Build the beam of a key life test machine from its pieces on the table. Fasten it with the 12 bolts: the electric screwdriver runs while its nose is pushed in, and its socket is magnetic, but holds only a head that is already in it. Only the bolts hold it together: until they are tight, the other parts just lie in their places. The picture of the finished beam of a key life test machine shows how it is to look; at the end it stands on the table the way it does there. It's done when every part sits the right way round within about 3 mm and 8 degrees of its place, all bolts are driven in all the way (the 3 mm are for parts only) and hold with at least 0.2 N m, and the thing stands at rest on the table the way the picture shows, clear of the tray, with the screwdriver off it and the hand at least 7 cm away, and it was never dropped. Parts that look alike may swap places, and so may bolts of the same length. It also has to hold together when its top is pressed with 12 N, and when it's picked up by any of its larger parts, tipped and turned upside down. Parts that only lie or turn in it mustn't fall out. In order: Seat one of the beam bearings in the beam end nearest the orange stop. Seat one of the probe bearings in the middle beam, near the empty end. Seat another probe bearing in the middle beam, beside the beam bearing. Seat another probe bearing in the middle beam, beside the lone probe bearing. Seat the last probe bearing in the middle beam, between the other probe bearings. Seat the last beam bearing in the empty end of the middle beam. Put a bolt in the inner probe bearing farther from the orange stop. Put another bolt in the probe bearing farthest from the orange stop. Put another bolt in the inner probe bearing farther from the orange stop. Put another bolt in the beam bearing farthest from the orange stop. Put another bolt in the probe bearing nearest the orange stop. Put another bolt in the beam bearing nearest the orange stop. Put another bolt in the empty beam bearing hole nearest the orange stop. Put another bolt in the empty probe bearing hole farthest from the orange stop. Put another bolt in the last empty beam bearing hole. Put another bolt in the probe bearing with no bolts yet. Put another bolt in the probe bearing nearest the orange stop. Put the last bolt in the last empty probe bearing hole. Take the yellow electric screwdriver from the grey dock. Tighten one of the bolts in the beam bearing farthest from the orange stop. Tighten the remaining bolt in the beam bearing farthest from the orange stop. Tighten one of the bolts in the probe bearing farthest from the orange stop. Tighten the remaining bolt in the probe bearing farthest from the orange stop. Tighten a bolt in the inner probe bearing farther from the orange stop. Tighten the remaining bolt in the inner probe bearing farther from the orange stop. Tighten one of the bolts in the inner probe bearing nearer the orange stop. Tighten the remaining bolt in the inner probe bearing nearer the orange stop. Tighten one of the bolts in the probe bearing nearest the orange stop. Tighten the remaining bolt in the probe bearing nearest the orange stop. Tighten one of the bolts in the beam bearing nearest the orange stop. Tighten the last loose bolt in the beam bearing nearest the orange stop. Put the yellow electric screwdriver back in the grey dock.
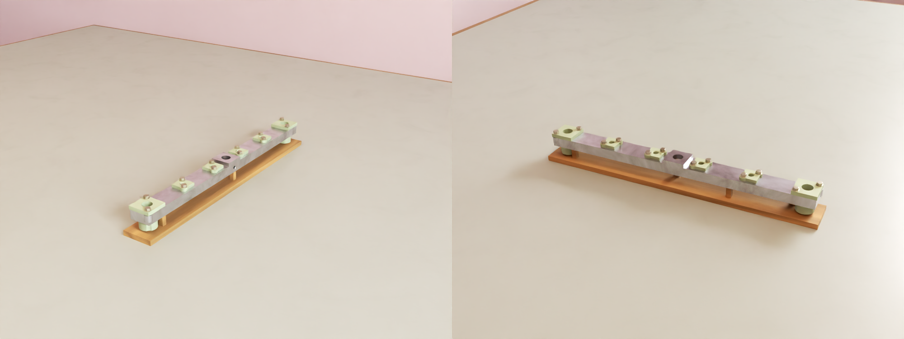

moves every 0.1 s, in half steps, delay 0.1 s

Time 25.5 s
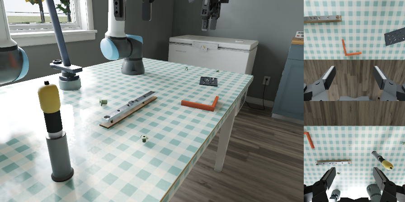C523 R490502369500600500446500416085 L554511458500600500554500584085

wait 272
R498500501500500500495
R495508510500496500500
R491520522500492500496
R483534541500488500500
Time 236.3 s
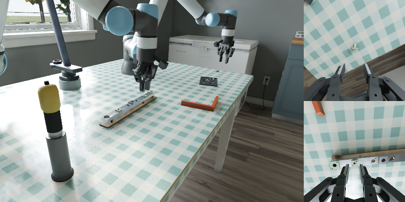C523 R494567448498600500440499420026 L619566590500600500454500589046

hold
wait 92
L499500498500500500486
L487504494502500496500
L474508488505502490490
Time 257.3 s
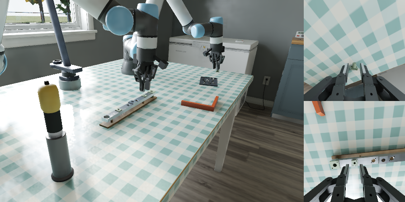C523 R494567448498600500440499420026 L607575584516598507458500591028

L502518499500504500500
L500522500500506500500
L500518500
L501512502
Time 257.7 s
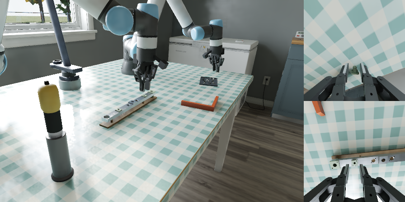C523 R494567448498600500440499420026 L607579584516598507461500592028

hold
hold
L500500500
L500500500500500500478
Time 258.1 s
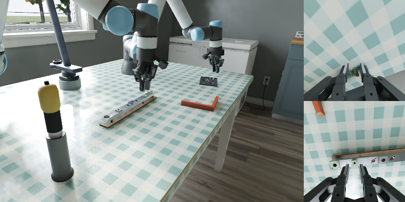C523 R494567448498600500440499420026 L607580584516598507461500592028

hold
hold
hold
hold
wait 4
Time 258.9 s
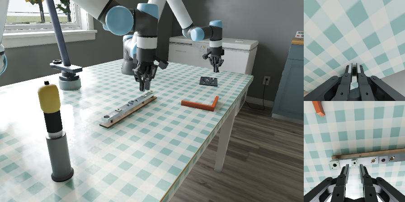C523 R494567448498600500440499420026 L607580584516598507461500592010

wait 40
R499496498 L500498500
R496488493 L500490500
R491474486 L502474499
R487460480502500499500 L502456499
R493444478504502495504 L498448497500502500500
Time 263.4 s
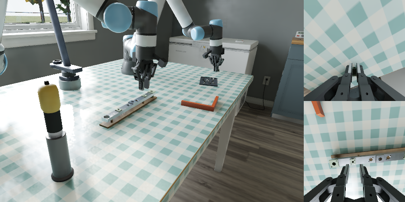C523 R493564446498600500440499420026 L607578584516598507461500592010

R503432479508506490500 L491452486499508498500
R514422482514508484500 L478460469495518496500
R524412485518512477500 L462472446490532495500
R528406487522514472500 L452480427485542491500
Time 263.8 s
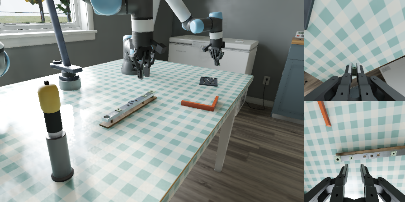C523 R494550442506600507437509423030 L605568580518598504468502595010

R527406483525514472500 L447486415484548489500
R527410483523514473500 L447488413484550489500
R529414489521514473500 L447490415482552490500
R528434496518510477500 L446490414482552490500
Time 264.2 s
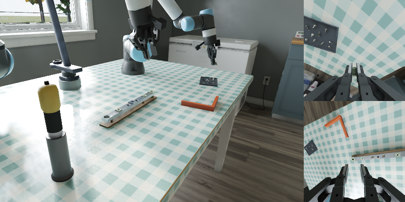C523 R500529439528594522434535434030 L594564563524596486502513599010

R526470500514506484500 L446488411482552490500
R524504504507504493500 L444486410482552490500
R522528509 L440484412482552490500
R519536512 L437484412482552490500
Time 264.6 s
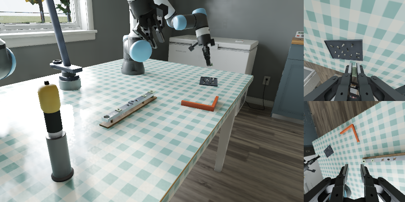C523 R506521438540587529435549442030 L582561544523591466541523588010

R514530510501500497500 L439484413482550490500
R509518506 L437484412482552490500
R505508504 L439486413482552490500
L438488416482552490500
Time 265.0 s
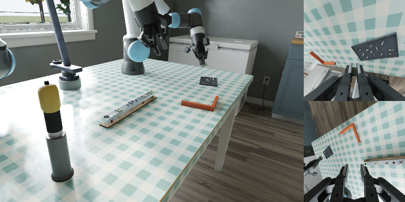C523 R509527440541586529436550442030 L566557522512583446577527558010

L440486415482552490500
L440484415482552490500
L439486413482552490500
L439486413482552490500
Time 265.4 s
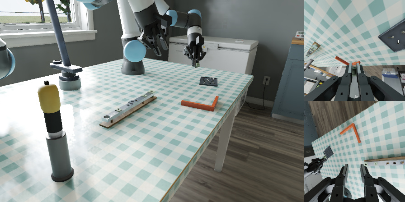C523 R509527441541586529436550442030 L554555505497577436593525526010

L439486413482552490500
L437484414482552490500
L438486416482552490500
L439486418482552490500
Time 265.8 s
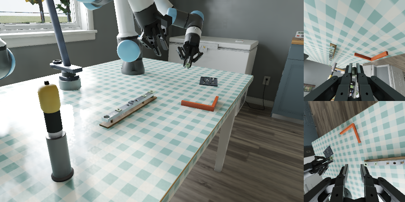C523 R509528441541586529436550442030 L539551484474569432597517480010

L439486418482552490500
L441486417482552490500
L444484415482550490500
L447480420483546492500
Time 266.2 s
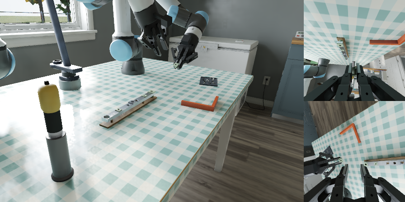C523 R509528441541586529436550442030 L527549468456565437585506447010

L452474431486538492500
L460470447490528495500
L470464467494514499500
L479464482
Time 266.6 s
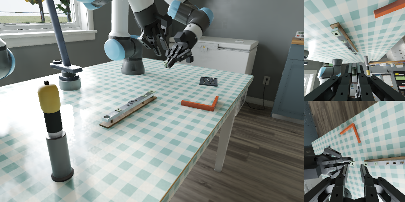C523 R509528441541586529436550442030 L516543453443562446566495425010

L486472490500502500500
L493482493
hold
L499498498
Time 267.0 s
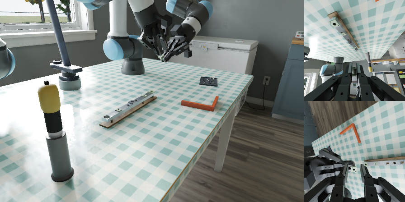C523 R509528441541586529436550442030 L513537450442562447564494424010

hold
hold
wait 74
R498500504
R495502508498500501500
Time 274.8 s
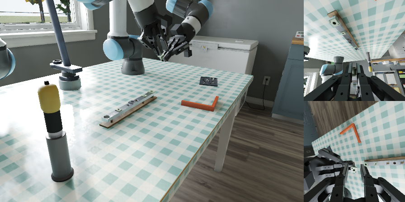C523 R509528441541586529436550442030 L513537450442562447564494424010

R492504514
R489508521498498501500
R493510519497498502500
R497512511
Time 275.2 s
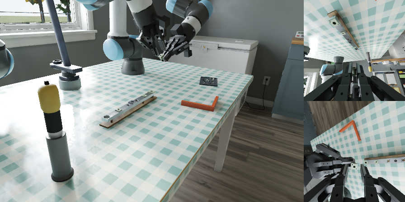C523 R507529444540587528436549441030 L513537450442562447564494423010

R500510507
hold
R501500502
hold
hold
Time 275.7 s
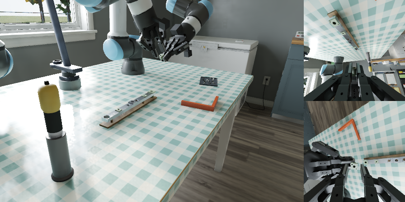C523 R507530446540587528436548441030 L513537450442562447564494423010

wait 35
R500502500
R504508502
R505510504
R502506503
R501502502
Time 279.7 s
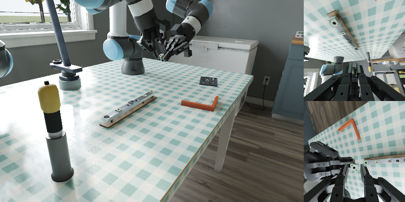C523 R508532446540588528436548441030 L513537450442562447564494423010

hold
R500500500500500500482
hold
hold
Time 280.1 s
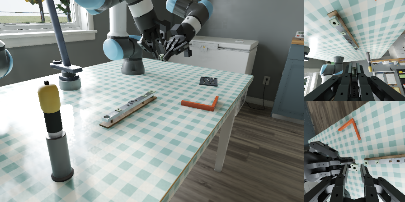C523 R508532446540587528436548441022 L513537450442562447564494423010

hold
hold
hold
R500500500500500500490
hold
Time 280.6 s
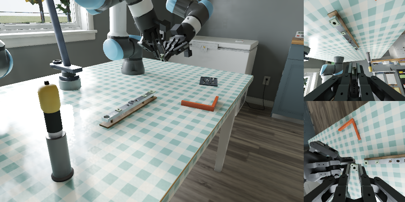C523 R508532446540587528436548440019 L513537450442562447564495423010

hold
hold
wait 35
L500500500500500500515
hold
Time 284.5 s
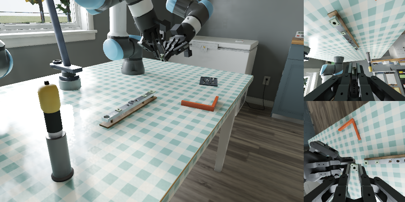C523 R508532446540588527436548440019 L513537450442562447564495423010

hold
hold
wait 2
L503500501
L505498504
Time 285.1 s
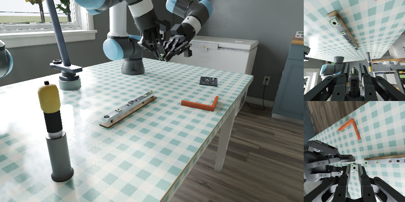C523 R508532446540588527436548440019 L513537450442562447564495423025

L511494510
L521488518
L528482525
L534478528
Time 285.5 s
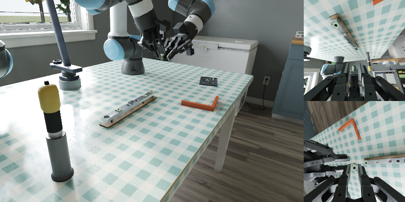C523 R508532446540587528436548440019 L516535453442562447564494423025

R497494499 L530480526500500500500
R493486497 L522488519
R485486491499506503500 L514494510
R475494483500518507500 L505498504
